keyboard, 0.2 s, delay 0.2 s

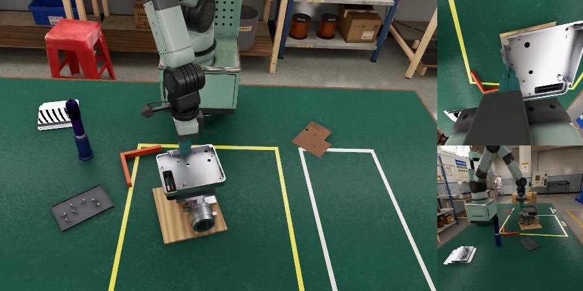R -57 697 700, -1 100 0, 28 1 -96, 3. Camera 869, 3 70 72, 100 -5 0

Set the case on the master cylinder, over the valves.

> a2 f8 x3
